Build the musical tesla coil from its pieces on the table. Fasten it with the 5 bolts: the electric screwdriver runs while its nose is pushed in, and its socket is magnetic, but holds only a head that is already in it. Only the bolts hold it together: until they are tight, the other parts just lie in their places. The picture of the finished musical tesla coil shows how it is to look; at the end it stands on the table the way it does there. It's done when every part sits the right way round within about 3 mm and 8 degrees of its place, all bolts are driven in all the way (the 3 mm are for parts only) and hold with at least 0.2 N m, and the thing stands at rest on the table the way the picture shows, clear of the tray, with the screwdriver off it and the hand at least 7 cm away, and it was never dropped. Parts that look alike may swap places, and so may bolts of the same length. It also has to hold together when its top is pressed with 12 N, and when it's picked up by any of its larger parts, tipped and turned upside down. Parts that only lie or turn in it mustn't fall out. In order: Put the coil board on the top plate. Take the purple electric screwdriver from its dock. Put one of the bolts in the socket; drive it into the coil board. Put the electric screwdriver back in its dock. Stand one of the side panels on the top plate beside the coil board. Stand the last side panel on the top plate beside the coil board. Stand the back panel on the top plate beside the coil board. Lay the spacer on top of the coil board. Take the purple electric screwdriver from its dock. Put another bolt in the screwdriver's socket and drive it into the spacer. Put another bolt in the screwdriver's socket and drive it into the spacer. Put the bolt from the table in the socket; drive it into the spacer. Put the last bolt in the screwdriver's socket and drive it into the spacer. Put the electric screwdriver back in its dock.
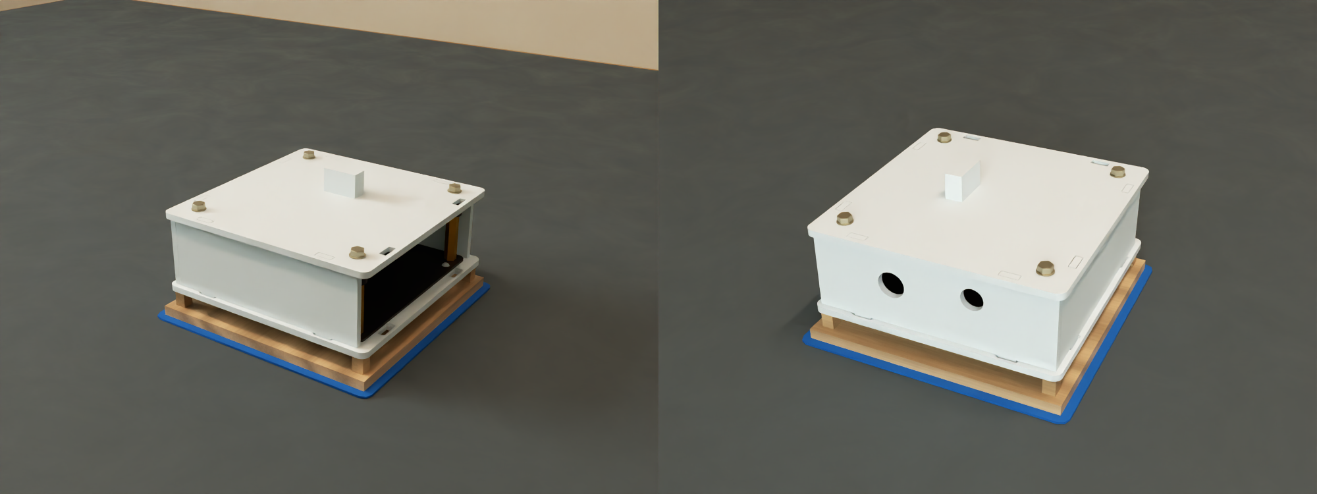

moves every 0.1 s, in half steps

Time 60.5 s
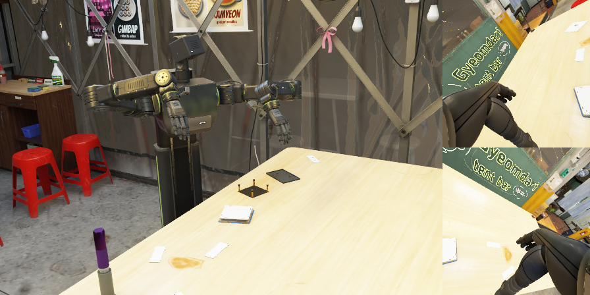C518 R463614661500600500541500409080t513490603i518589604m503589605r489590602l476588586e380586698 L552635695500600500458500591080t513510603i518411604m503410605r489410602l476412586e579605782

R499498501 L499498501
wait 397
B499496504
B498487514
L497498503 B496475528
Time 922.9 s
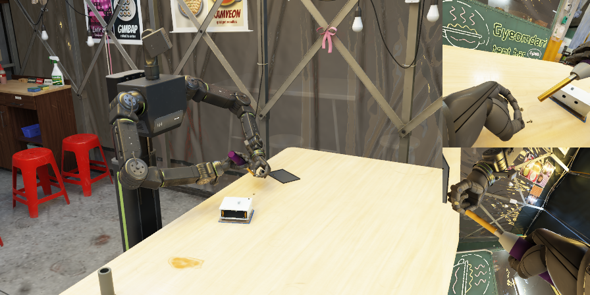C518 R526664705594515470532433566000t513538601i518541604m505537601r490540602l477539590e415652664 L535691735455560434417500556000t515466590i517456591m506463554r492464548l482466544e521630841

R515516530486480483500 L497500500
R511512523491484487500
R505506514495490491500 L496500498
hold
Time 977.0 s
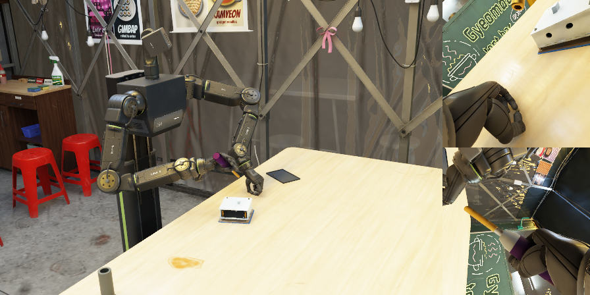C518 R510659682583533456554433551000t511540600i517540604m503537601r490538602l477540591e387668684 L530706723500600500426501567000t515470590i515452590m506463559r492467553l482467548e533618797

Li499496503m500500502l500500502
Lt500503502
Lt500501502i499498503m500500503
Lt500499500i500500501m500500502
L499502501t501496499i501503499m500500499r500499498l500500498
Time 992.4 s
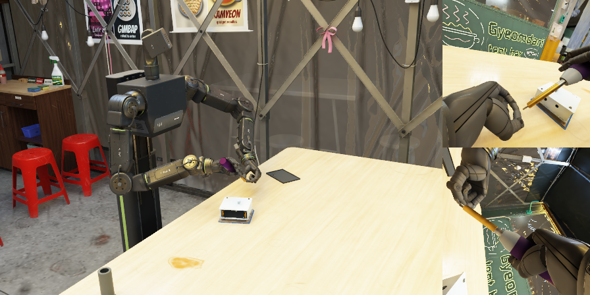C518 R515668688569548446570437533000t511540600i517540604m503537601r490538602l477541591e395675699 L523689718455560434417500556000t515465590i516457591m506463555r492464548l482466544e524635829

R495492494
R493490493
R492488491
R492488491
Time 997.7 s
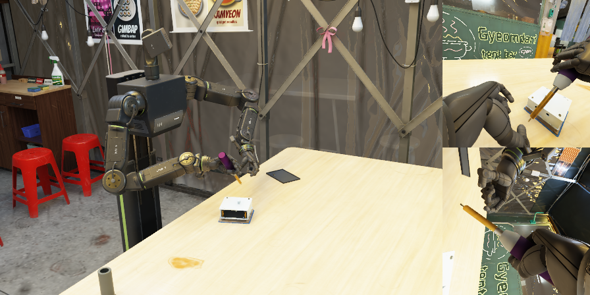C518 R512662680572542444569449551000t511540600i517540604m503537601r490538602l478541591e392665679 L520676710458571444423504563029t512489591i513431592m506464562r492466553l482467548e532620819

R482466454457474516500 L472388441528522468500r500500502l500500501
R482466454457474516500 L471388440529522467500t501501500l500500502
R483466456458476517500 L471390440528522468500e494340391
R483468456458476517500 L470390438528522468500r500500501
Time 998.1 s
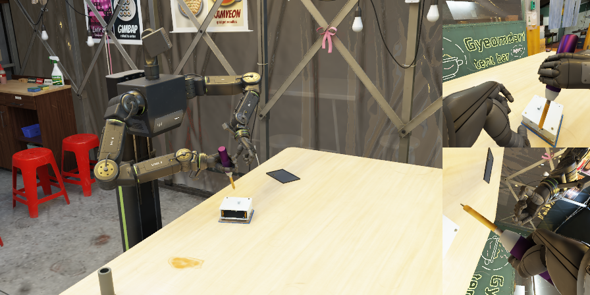C518 R510657674576535445564470570000t511540600i517540604m503537601r490538602l477541592e390649661 L516659701466585460432507573030t513490591i513431592m506464562r492466555l482467550e535597803

R482468454458476517500 L470390438528520468500
R483468453458476517500 L468388440528520468500
R483470453460476516500 L468390440528520468500
R486478456461478514500 L470390438528522468500
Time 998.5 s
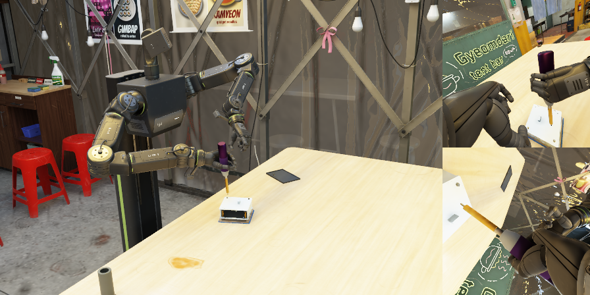C518 R508652666580529448556493583000t511540600i517540604m503537601r490538602l477541592e389631650 L512643691478595477441506581031t513491591i513431592m506464563r492466556l482467550e527573787

R486488461467480512500l501499499 L471392437528522468500e429418424
R488508473476486509500 L472396438526520470500e441452432
R493524484486490508500 L471404442524518472500
R495532494 L475420455519516479500
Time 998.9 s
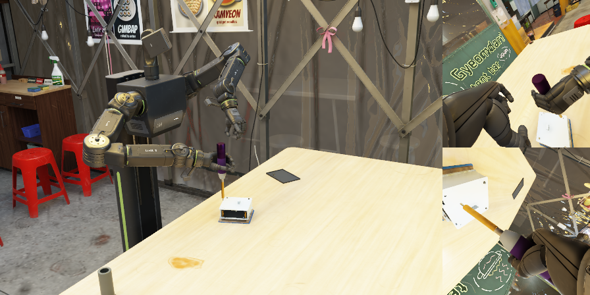C518 R506652661583526451548509587000t511540600i517539604m503537602r490538602l477540591e388621646 L508627681494600493451503587031t513491591i513431592m506464563r492466556l482467550e517562776

R497528500497498503500l500501500 L480440470513512485500
R497518503 L486462485509508492500
R498508504 L493480496
hold
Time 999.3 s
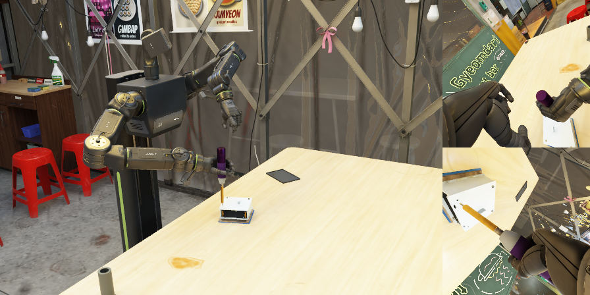C518 R506656660584526452547510587000t511540600i517539604m503537602r490538602l477541591e388623647 L506619677500600500456500590031t513491591i513431592m506464563r492466556l482467550e513560771

hold
hold
hold
hold
hold
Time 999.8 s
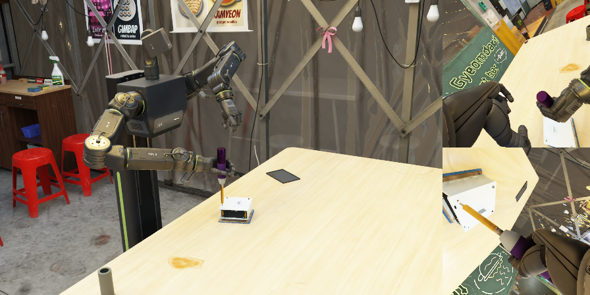C518 R506656660584526452548510587000t511540600i517539604m503537602r490538602l477541591e388623647 L506619677500600500457500590031t513491591i513431592m506464563r492466556l482467550e513560771

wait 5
Rl499500500
R498498504
R498500504
R498502507l501500500
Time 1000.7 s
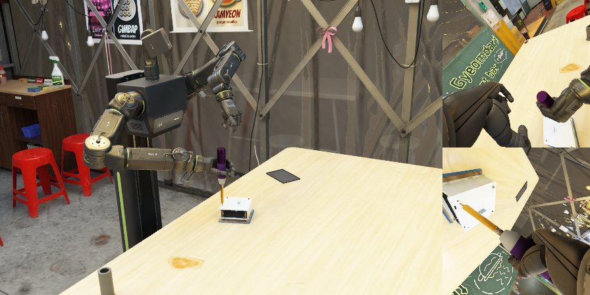C518 R506656661584526452548510587000t511540600i517539604m503537602r490538602l476541591e388623647 L506619677500600500457500590031t513491591i513431592m506464563r492466556l482467550e513560771

R498504507
R498504504
R498504504
R500504503
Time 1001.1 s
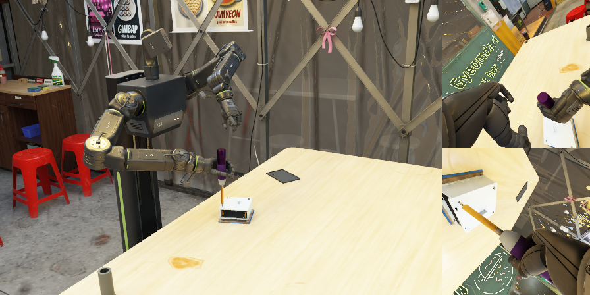C518 R506657661584526452548510587000t511540600i517539604m503537602r490538602l477541591e388624647 L506619677500600500457500590031t513491591i513431592m506464563r492466556l482467550e513560771

hold
R500502503l499500500
R500500506
R498500507
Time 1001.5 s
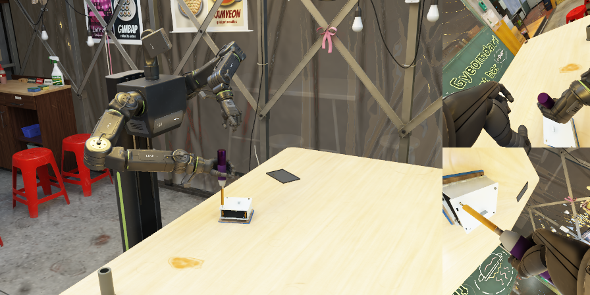C518 R506658661584526452548510587000t511540600i517539604m503537602r490538602l476542591e388625647 L506619677500600500457500590031t513491591i513431592m506464563r492466556l482467550e513560771

R496500507l501499500
R496498504
R496498501
hold
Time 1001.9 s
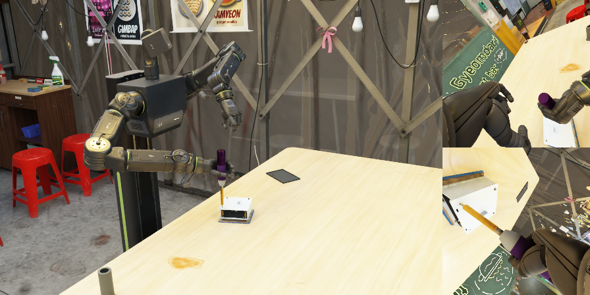C518 R506658661584526452548510587000t511540600i517539604m503537602r490538602l477541591e388625647 L506619677500600500457500590031t513491591i513431592m506464563r492466556l482467550e513560771

R501498501
hold
R501498504
R498498507
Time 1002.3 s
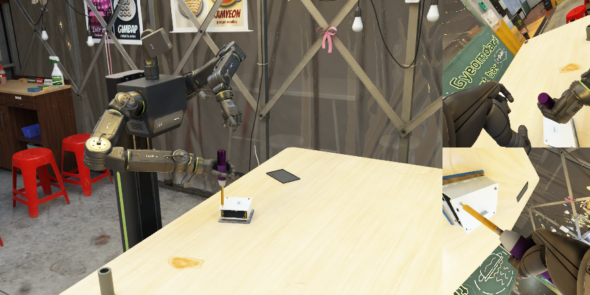C518 R506658661583526452548510587000t511540600i517539604m503537602r490538602l477541591e388625647 L506619677500600500457500590031t513491591i513431592m506464563r492466556l482467550e513560771

R497498506l499500500
R496498504
R496498501t508527483
R499498501l501499500
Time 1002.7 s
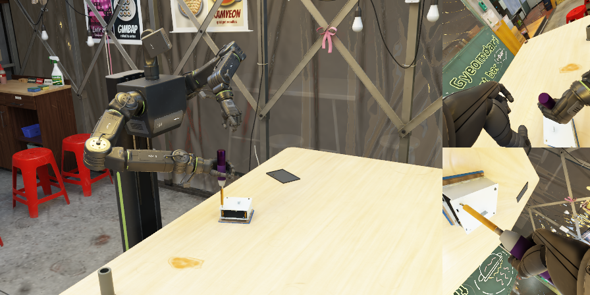C518 R506658661584526452548510587000t511540600i517540604m503537602r490538602l476541591e388625647 L506619677500600500457500590031t513491591i513431592m506464563r492466556l482467550e513560771

R501498501
hold
R501498504
R500498506
hold
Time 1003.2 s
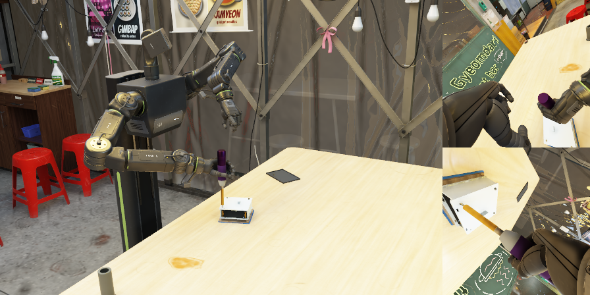C518 R506658661583526452547510587000t511540600i517539604m503537602r490538602l477541591e389625647 L506619677500600500457500590031t513491591i513431592m506464563r492466556l482467550e513560771

R498498504
R497500503
hold
R497502503
hold
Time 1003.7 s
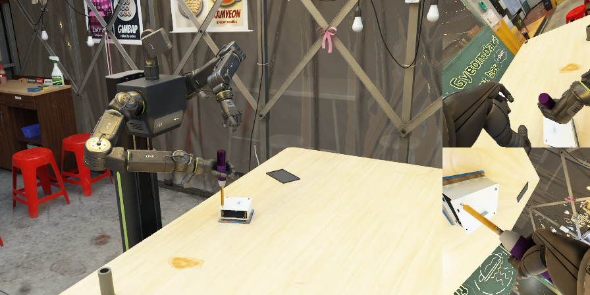C518 R506659661584526452548510587000t511540600i517539604m503537602r490538602l477541591e388625647 L506619677500600500457500590031t513491591i513431592m506464563r492466556l482467550e513560771

R498502504
R498502504
R498502504
R498502504
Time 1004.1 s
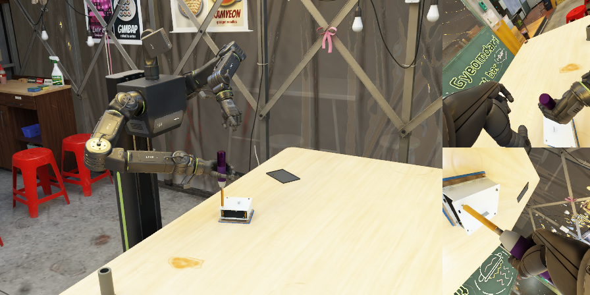C518 R506660661584526452548510587000t511540600i517539604m503537602r490538602l477541591e388626648 L506619677500600500457500590031t513491591i513431592m506464563r492466556l482467550e513560771

hold
R500502503
R500502503
R500502503
